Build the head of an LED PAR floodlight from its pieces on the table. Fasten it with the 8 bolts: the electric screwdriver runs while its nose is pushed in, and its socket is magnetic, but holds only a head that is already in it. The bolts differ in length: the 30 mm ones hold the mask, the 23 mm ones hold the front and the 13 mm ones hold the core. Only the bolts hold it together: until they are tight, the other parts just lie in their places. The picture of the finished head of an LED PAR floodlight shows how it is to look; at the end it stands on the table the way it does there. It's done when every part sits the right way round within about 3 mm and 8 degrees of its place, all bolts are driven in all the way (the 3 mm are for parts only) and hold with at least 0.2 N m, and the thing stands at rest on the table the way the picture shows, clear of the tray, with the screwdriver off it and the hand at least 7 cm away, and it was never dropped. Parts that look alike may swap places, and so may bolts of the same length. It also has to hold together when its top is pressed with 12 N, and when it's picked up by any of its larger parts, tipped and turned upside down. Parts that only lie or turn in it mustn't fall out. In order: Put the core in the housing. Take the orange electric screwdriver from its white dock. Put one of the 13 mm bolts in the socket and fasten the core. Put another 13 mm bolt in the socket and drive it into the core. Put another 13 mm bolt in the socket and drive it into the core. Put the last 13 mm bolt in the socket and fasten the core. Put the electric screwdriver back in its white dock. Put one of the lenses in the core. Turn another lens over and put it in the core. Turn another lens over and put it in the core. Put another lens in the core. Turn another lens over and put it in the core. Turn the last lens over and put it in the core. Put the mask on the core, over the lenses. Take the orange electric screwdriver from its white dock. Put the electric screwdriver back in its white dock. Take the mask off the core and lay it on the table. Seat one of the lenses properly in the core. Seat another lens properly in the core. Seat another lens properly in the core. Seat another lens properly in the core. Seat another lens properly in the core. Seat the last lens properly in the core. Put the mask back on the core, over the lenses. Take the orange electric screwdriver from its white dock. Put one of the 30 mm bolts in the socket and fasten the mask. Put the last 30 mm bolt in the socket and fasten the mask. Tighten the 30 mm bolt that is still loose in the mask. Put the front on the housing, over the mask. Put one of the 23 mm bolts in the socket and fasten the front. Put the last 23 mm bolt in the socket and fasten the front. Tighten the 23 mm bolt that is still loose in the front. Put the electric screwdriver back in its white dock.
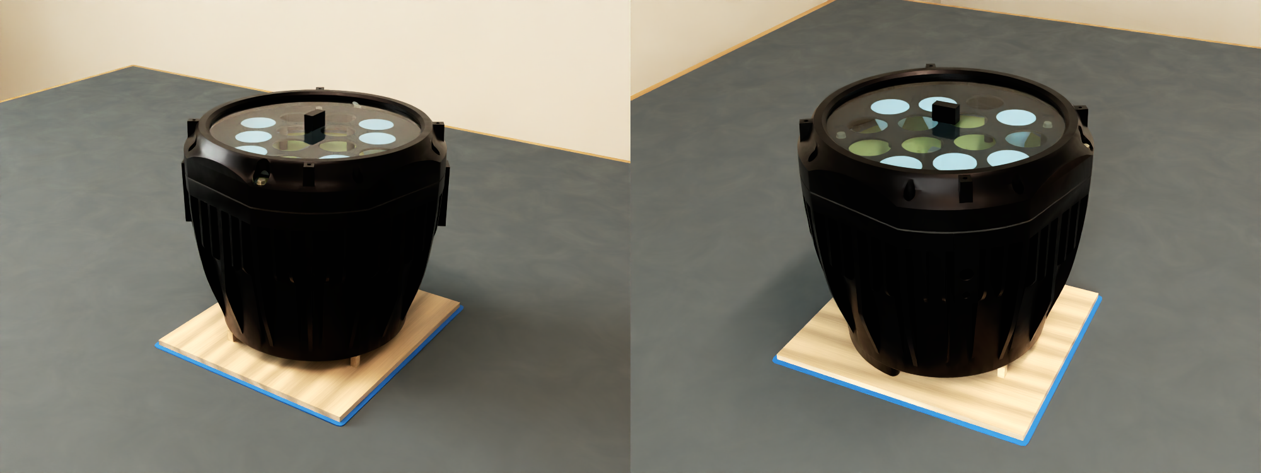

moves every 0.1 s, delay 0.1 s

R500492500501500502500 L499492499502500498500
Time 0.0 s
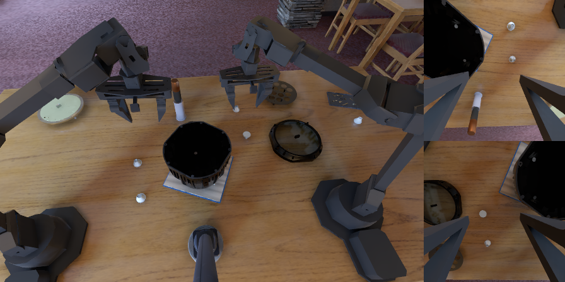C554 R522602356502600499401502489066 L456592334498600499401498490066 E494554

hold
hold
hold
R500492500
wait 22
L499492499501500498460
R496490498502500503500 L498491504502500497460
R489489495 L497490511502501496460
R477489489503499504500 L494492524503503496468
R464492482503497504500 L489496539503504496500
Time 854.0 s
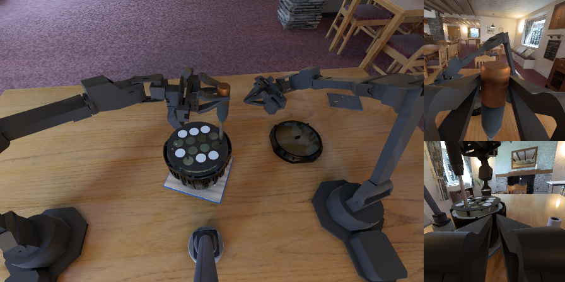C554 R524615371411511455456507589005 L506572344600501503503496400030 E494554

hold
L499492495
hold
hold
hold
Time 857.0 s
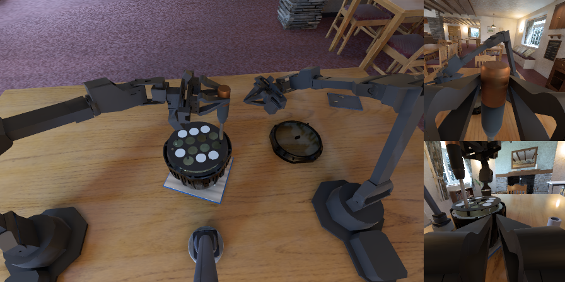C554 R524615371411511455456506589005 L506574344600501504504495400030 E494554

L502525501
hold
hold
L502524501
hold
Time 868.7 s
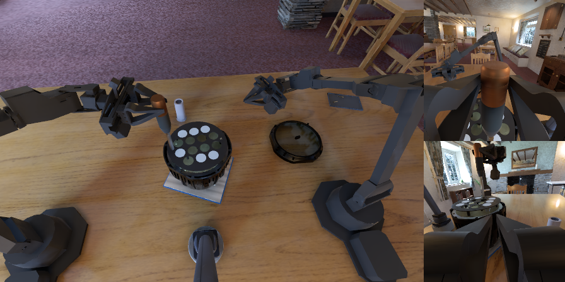C554 R524614371411511455456506589005 L470573334600500500500496400030 E494554

L503514501500501503500
L502519501500500505500
L502522501500500505500
L501521501500500505500
L501520501
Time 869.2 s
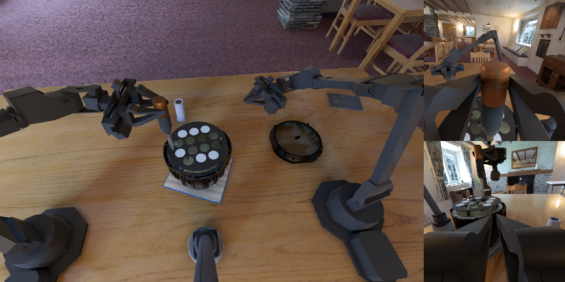C554 R524614371411511455456506589005 L471574334600501499500495400030 E494554

hold
L501519501
L501518501
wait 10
L501516500500500504500
L500510499501500503500
L499503498501500501500
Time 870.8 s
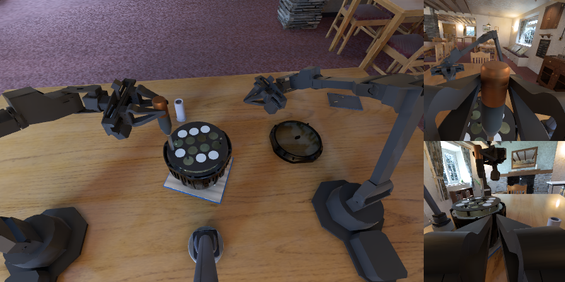C554 R524614371411511455456506589005 L471574334600501500500495400030 E494554

L499496498502500499500
L498489497502500498500
L498485497503500497500
L498481496
L498477497503501497500
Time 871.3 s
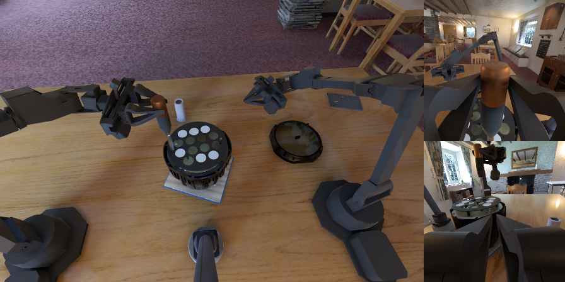C554 R524614371411511455456506589005 L470573334600500500500496400030 E494554

L498472496
L497466496
L497463496
L496465495
L497469495
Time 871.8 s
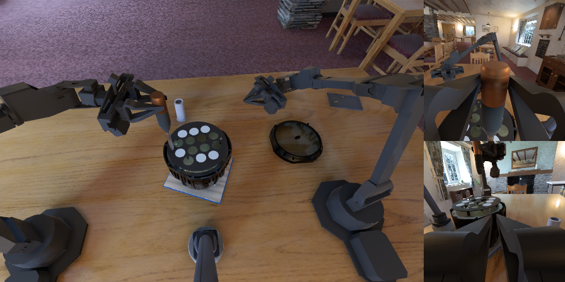C554 R524614371411511455456506589005 L471569334600501499499495400030 E494554

hold
L497477496
hold
hold
hold
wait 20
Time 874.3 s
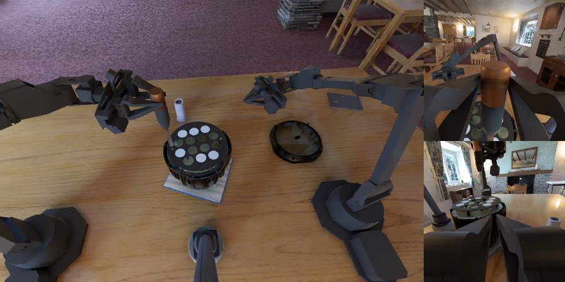C554 R524614371411511455456506589005 L471568334600501499499496400030 E494554

hold
hold
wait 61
R500491499502500500517 L497480496
R502494495503499497500 L494477498
R504500489503498492500 L491474501503499496500
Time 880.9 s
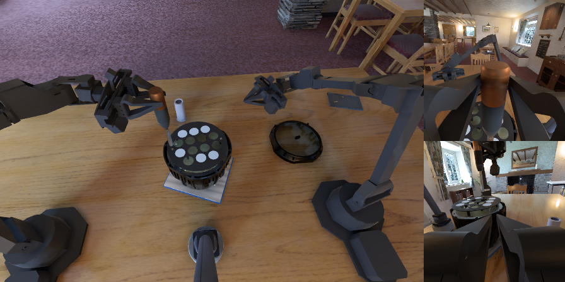C554 R524615371411512455456507589011 L470567334600501499499496400030 E494554

R510508482505496484500 L485470506504498496500
R517517476506494476500 L478468512504496496500
R527527473508493467500 L466465520505494496500
R537533472511493461500 L455464526505492496500
R547534477514495458500 L446465530506490496500
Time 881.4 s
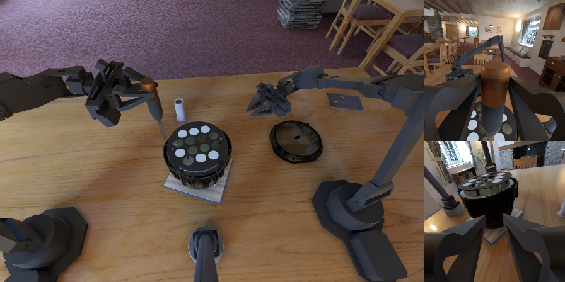C554 R531624364422538451454518587022 L465564339600501502502496400030 E494554

R555532483517496457500 L442467529506490497500
R562528492520498458500 L446471523506491497500
R565524499522499459500 L455474515505493498500
R564518506524500463500 L466477508505495498500
R561511512525500466500 L476478502505496498500
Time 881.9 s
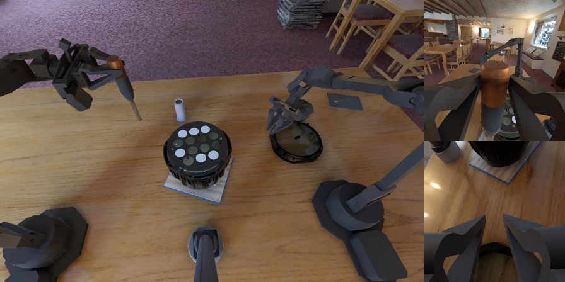C554 R553638359461584462465525590022 L445559351599500514514498401030 E494554

R562502519528500467500
R562496525530500468500
R557495527530500472500 L496482494
R547498525527499477500
R533508518521498484500 L497483495
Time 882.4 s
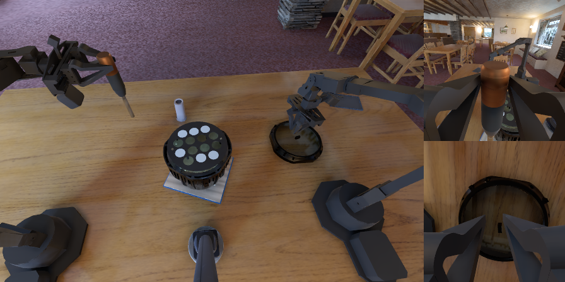C554 R577642366502600494474506596022 L441558352599500517517499401030 E494554

R520516512514498490500
R510519506508498495500
R504517503
R501514500
R499509500
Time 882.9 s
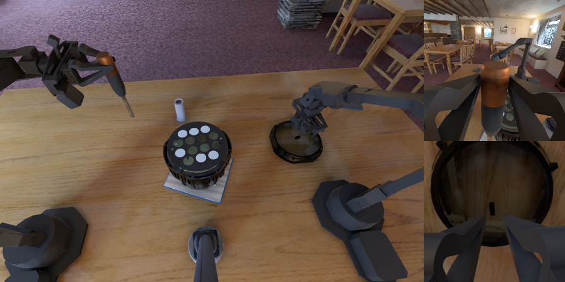C554 R585648370514599509473495596022 L441558352599500517517499401030 E494554

hold
hold
hold
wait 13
R498502500501499500500
R497506499
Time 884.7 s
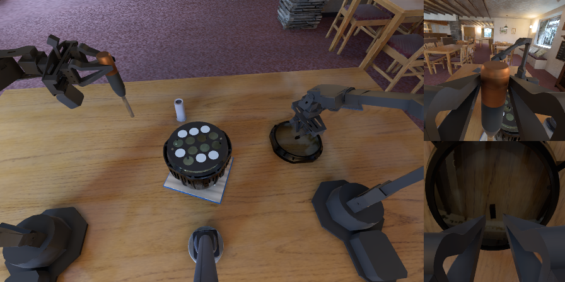C554 R585650370515599509472495596022 L441558352599500517517499401030 E494554

R496510499
R497511499501498500500
R498510500
R499509500
R499507501
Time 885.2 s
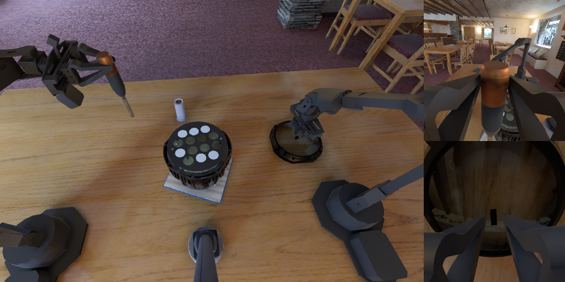C554 R584654369515598509471495596022 L441558352599500517517499401030 E494554

hold
hold
hold
R499499500501500500478
hold
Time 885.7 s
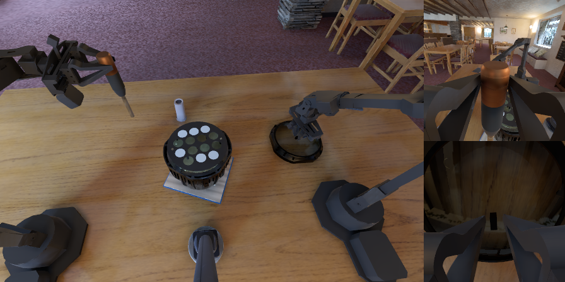C554 R584656369515598509471495595022 L441558352599500517517499401030 E494554

hold
R498499502
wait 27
R497496503502499501500
R496489506503499502500
R494483508504499502500
R493476509505498502500
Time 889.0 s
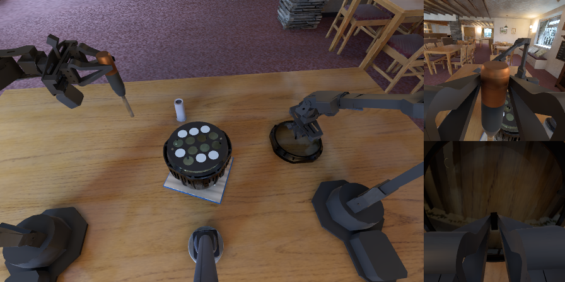C554 R584656369515598509471495596008 L441558352599500517517499401030 E494554

R489467510505496502500
R483458512505491502500
R475451513505486502500
R467446514504479502500
R460443514504475502500
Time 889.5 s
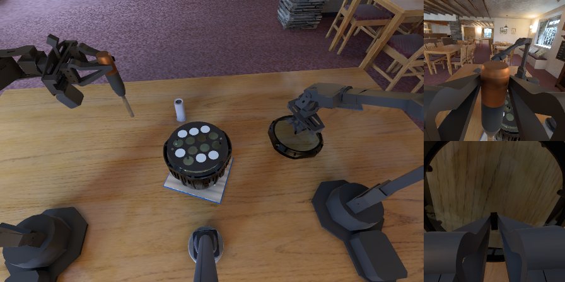C554 R581647371515598510462496592008 L441558352599500517517499401030 E494554

R455443512503471501500
R452442508502470501500
R452441503502469501500
R453441499502469502500
R455442494502469502500
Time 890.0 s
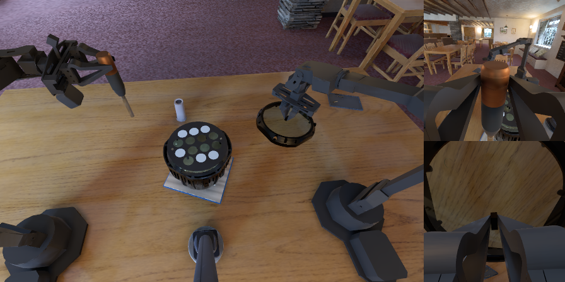C554 R563628372510598514426498567008 L441558352599500517517500401030 E494554

R457441490502469502500
R458439487501468502500
R460439484501468502500
R461439481502468502500
R459443479502466502500
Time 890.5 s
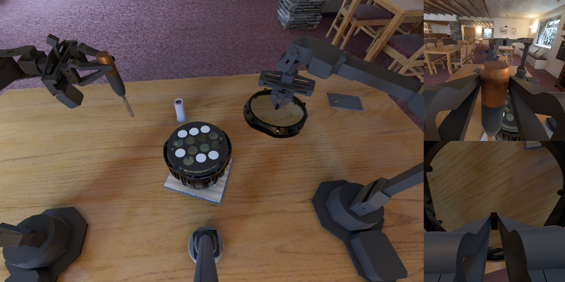C554 R550610368504599515406499533008 L441558352599500517517500401030 E494554

R452448478502463502500
R445457478502461502500
R440467481502461503500
R438476482503462503500
R437482481503462503500
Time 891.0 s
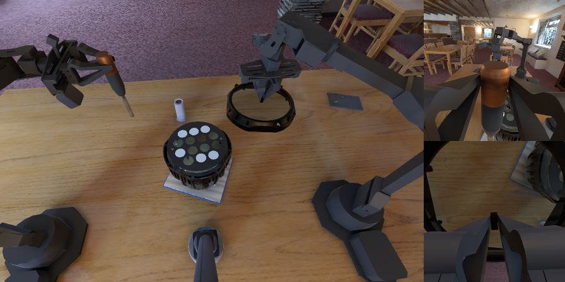C554 R531597360497599515402500482008 L441558352599500517517500401030 E494554

R438485478503463503500
R438486474503463504500
R440487471503463504500
R442488468503463504500
R445489465503463504500
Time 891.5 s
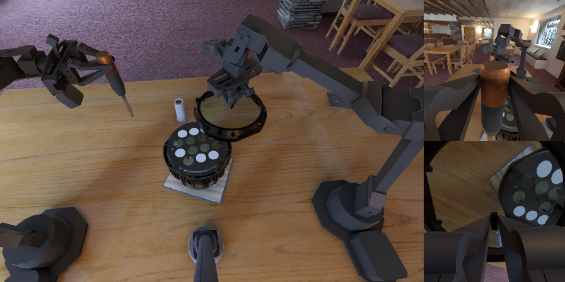C554 R505597350490599512427501432008 L441558352599500517517500401030 E494554

R448491463503465505500
R454495463503468505500
R462502467503473504500
R473505473503479505500
R483501482503487506500
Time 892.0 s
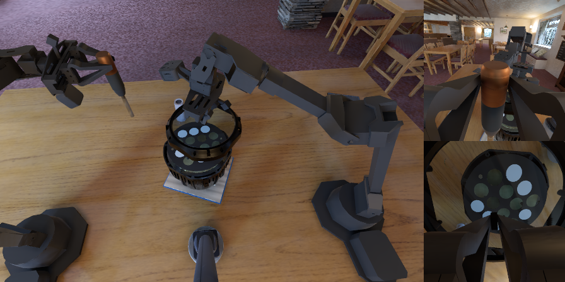C554 R488601337485599509461502408008 L441558352599500517517500401030 E494554

R492497489502493507500
R498495494
R501490496502498507500
R502482497
R502477497
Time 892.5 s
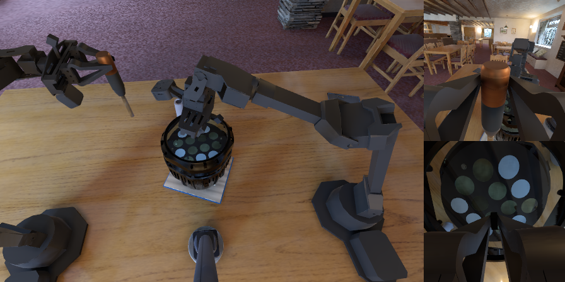C554 R485609335484598508466502406008 L441558352599500517517500401030 E494554

hold
hold
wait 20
R502474498
R501475498
R501477498502500506500
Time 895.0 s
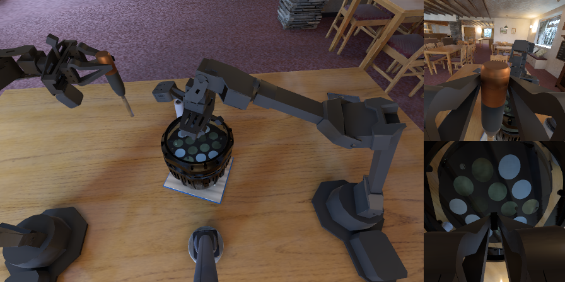C554 R485610335484598508466503406008 L441558352599500517517500401030 E494554

R501479498
R501482498503500506500
R501484497
R500483497
R500480497
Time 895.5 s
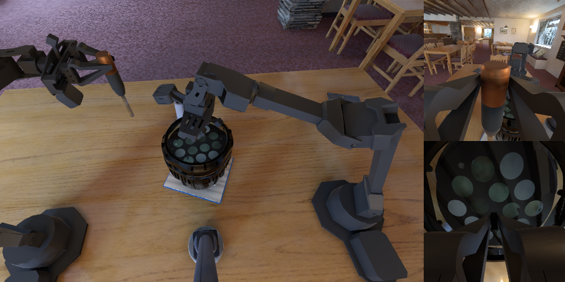C554 R485613335484598509466504406008 L441558352599500517517500401030 E494554

R500477497
R501476497
hold
hold
hold
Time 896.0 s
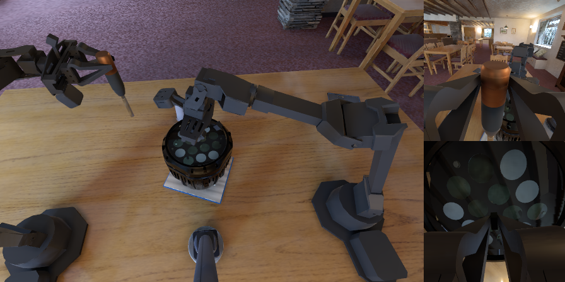C554 R485615335484598509466504406008 L441558352599500517517500401030 E494554

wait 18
R500473497
R500475496
R500476496
R500477496
R500476496
hold
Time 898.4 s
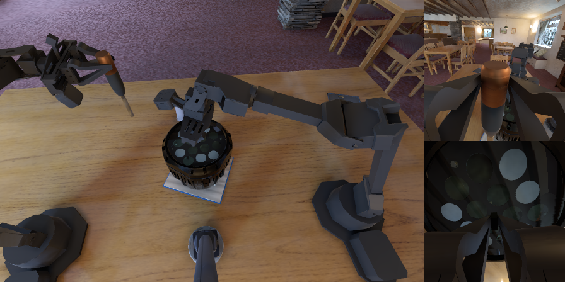C554 R485616335484598510466504406008 L441558352599500517517500401030 E494554

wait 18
R500473497502499507500
R500473496
hold
R501473496
hold
hold
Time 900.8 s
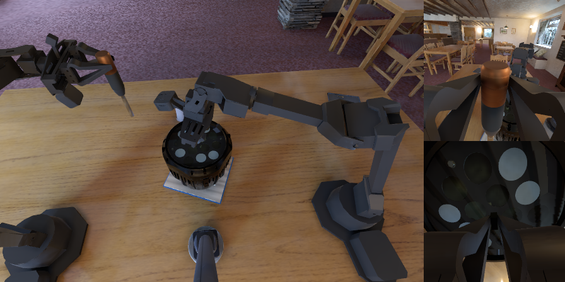C554 R485616335484598510467504406008 L441558352599500517517500401030 E494554

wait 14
R500474497
R500475497502499506500
R500476497502499506514
R500477497502499505507
R501480497
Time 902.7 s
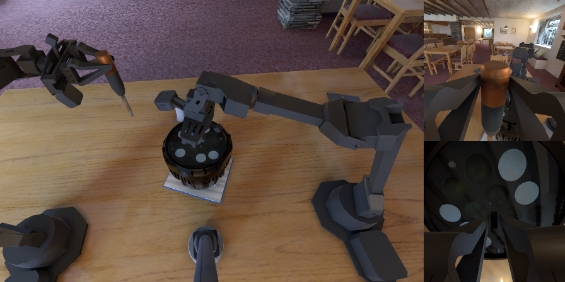C554 R485615335483598510467504406015 L441558352599500517517500401030 E494554

R501484497501499504500
R500485498
hold
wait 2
R501484498
hold
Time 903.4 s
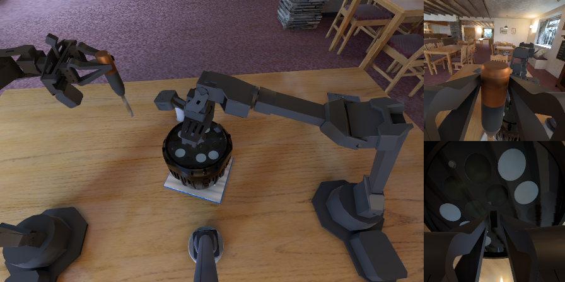C554 R485615335482598510467504406015 L441558352599500517517500401030 E494554

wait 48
R500482498
R500479498
R499475499
R499469501501500505500
R501464504501501505500 L499486497
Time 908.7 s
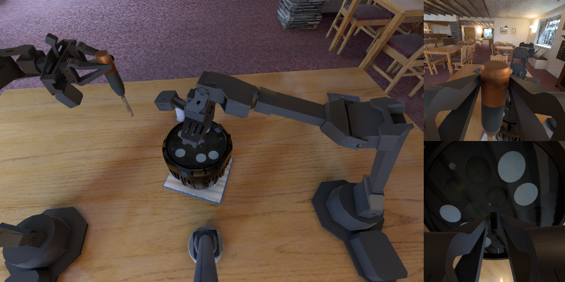C554 R485614334483598510467504406015 L441558352599500517517500401030 E494554

R508459512501505506500 L505487501502500499500
R516455521501509506500 L512488506501501500500
R528458535500515506500 L524487513500501501500
R538462545500519505503 L536485519499502502500
R545468552499523504500 L548482524499501503500
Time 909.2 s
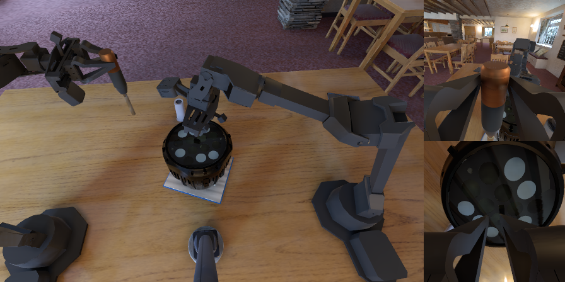C554 R489607338483598511461503408015 L443558354599502517517499401030 E494554

R550476553499525503500 L558480526500501503500
R555479551499526503495 L564479524501500502500
R558479548499526503500 L567479520501500501500
R558480542500525503500 L568480515
R557480538500525503500 L568480511
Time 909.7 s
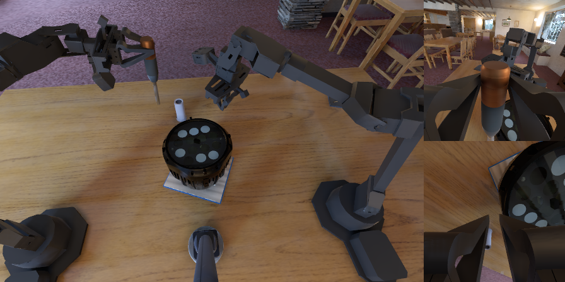C554 R509602360487598513431501428013 L467556366598509516517495402030 E494554

R559481533500525503500 L564480506503499498500
R564482532500526503500 L561480502503499497500
R570483531500528503500 L562479496503499495500
R573484529500529503500 L565478492503499494500
R573487524500530503500 L567477486503499493500
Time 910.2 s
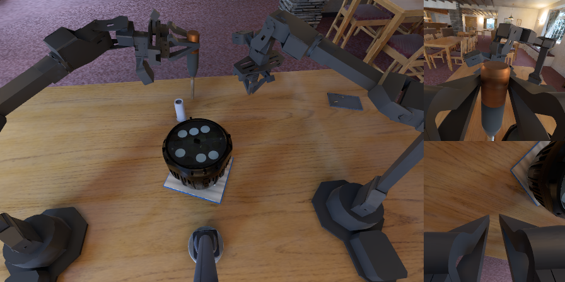C554 R530600373491599515412499453013 L490556369598510517518495402030 E494554

R571489520500530502500 L566477481503500492500
R568492518500530502500 L558479478503500491500
R565495519500529502500 L548483478503500492500
R560501527500529502500 L532488481
R554506537501529502500 L519493486502499495500
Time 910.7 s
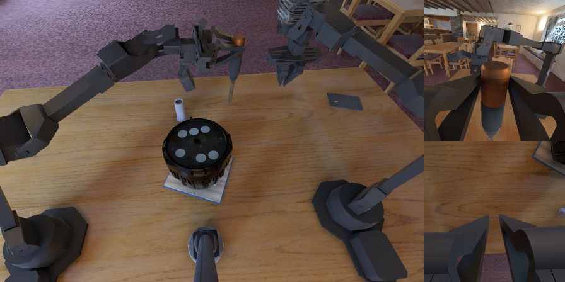C554 R557600382497599514400498492013 L516556364598505517517494402030 E494554

R549511545501528502500 L509493491
R546518551500527502500 L503493495
R546519554500526502500 L501493496
R548519553501526502500
R551519550501526501500
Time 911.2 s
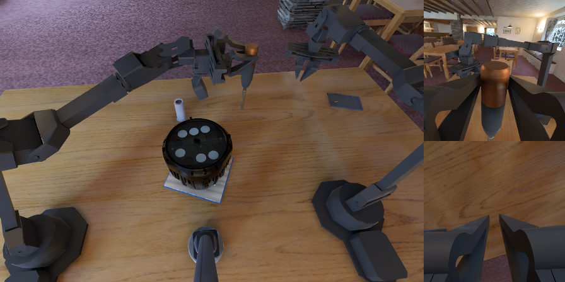C554 R578608400501599511406497533013 L522559362598503518518494402030 E494554

R553519547502525501500 L498486494
R556520544502525501500
R559520541502524501500
R562521538502524501500 L498484494501500497500
R562520534502523501500
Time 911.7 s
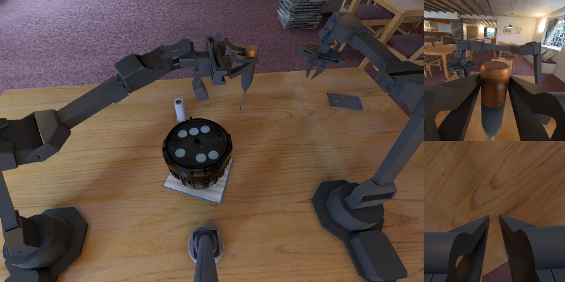C554 R597618415504600509420498560013 L522560362598503518518494402030 E494554

R560519528502522501500
R556518523502521501500
R556519520503520500500
R558520519503521500500
R562522516502521500500
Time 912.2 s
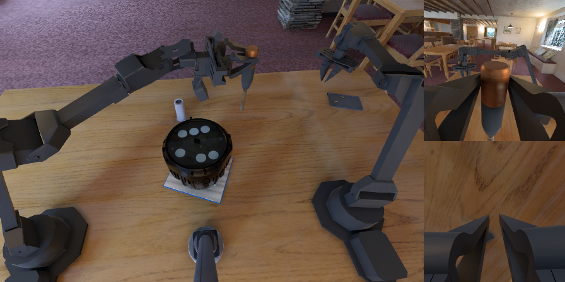C554 R622631425505600506443498582013 L522560362598503518519494402030 E494554

R564523514502522500500
R561525511502520500500
R554527508503517500500
R540529506502512500500
R527529504
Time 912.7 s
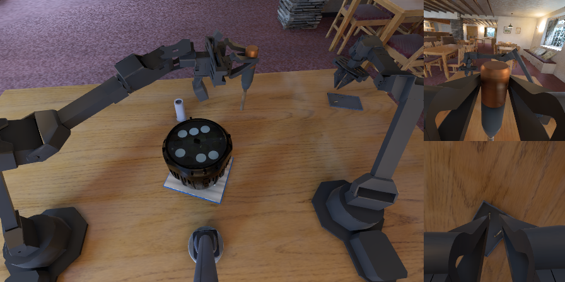C554 R644645428506600503467499594013 L522560362598503518519494402030 E494554

R516525504502504500500
R509519503
R506512501501501500500
R505505501
hold
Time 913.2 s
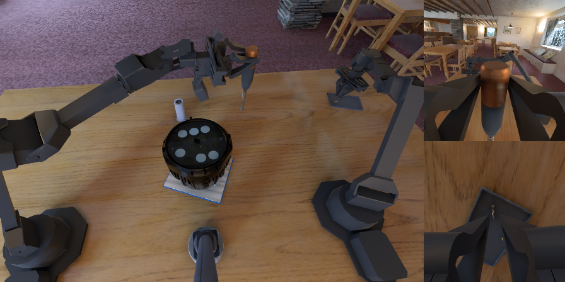C554 R649655429506600503471499596013 L522560362598503518519494402030 E494554

hold
hold
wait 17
R503494501
R503495501
R503498500
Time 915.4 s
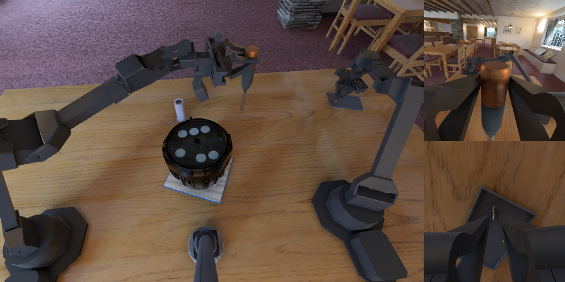C554 R650656429506600503471499596013 L522561362598503518518494402030 E494554

R504501500
R504503499
R504504499
R504505500
R504505500
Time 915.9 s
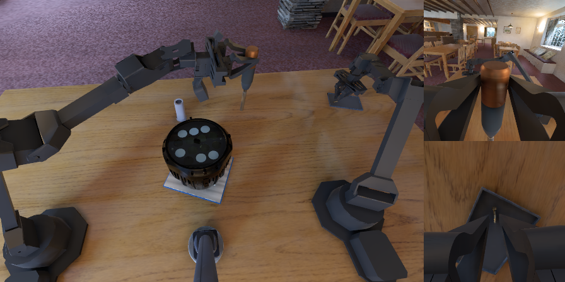C554 R650659428506600503471499596013 L522561362598503518518494402030 E494554

R504504500
R504503500
R504503501
R503501501
R503499501
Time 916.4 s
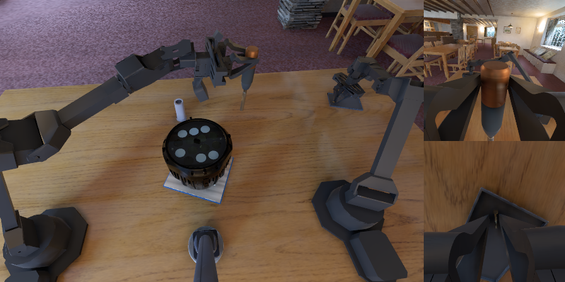C554 R650663428506600503471499596013 L522561362598503518518494402030 E494554

R503497501
R503496501
R503495501501500499487
hold
hold
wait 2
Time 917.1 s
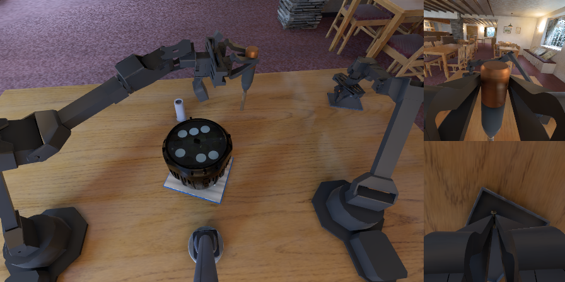C554 R650663428506600503471499596002 L522561362598503518518494402030 E494554

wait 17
R503491503502500499500
R504481505504500499500
R503471506505499499500
R496466503504498500500
R486462500504498502500
R473462497503497506500
R458468492502495510500
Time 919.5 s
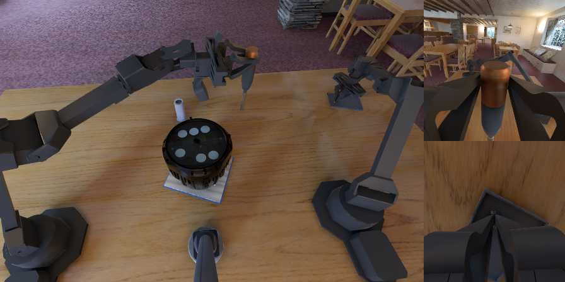C554 R649659427504600502470499596002 L522561362598503518518494402030 E494554

R443476486501493514500
R434480481500492516500
R429481476500492518500
R428482473500493519500
R429481470499493520500
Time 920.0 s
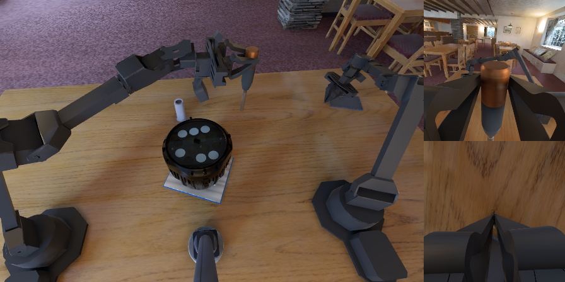C554 R627657419484599497463497593002 L522561362598503518518494402030 E494554

R430481468499494520500
R431481466499495520500
R432481463499496520500
R433480461498496520500
R434479457498497520500
